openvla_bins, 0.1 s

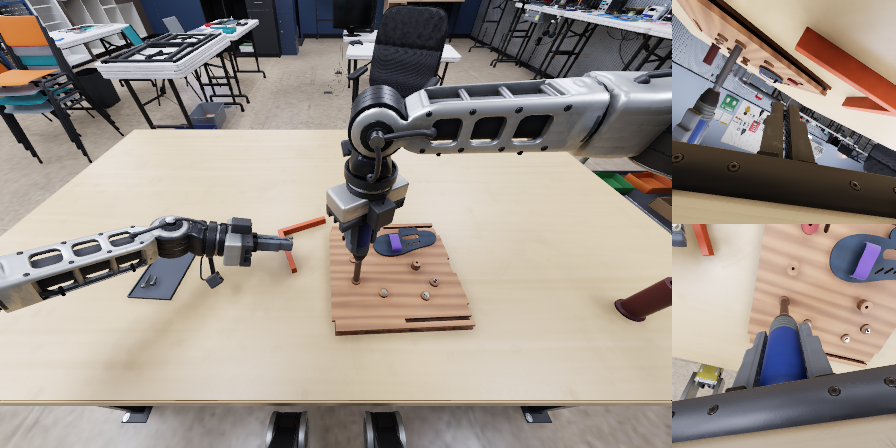R 44 28 419, -1 67 74, 86 -37 34, 32. L -107 43 517, 90 10 42, -34 -42 84, 4. Base. Head 0 47. Camera 1249, 0 -68 -73

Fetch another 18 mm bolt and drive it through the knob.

128 129 128 128 128 128 50 134 128 128 141 134 129 0 128 128 128 128 128
